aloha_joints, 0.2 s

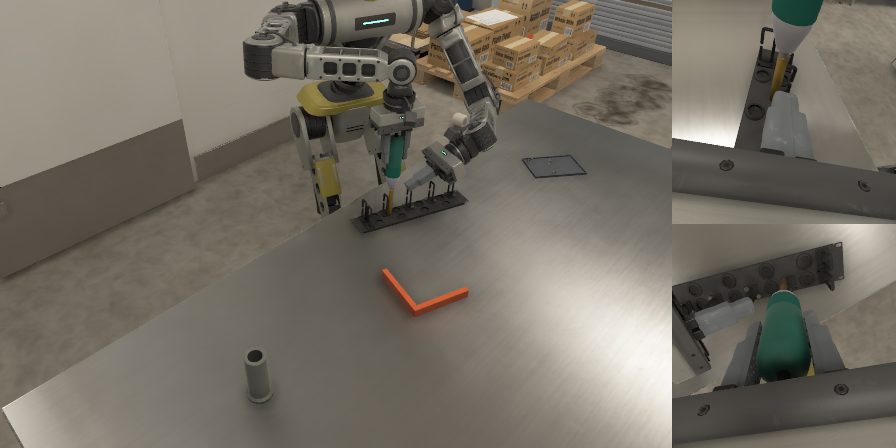R joints 98 32 -95 94 -84 89 61, 465 -123 936, 1 -1 -100, 0 -100 1, 36. L joints 35 16 -43 84 -92 61 -61, 458 -66 836, 1 -91 -42, -100 0 -1, 0. Torso joints 361. Base. Camera 1400 -678 1590, -72 32 -62, 40 92 0
[0.610, 0.285, -0.742, 1.469, -1.607, 1.067, -1.064, 0.00, 1.703, 0.566, -1.652, 1.646, -1.470, 1.558, 1.071, 0.33, 0.361, 0.000, 0.000, 0.000]

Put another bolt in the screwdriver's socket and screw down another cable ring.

[0.610, 0.287, -0.749, 1.458, -1.615, 1.073, -1.064, 0.00, 1.696, 0.565, -1.657, 1.643, -1.474, 1.553, 1.069, 0.24, 0.361, 0.000, 0.000, 0.000]
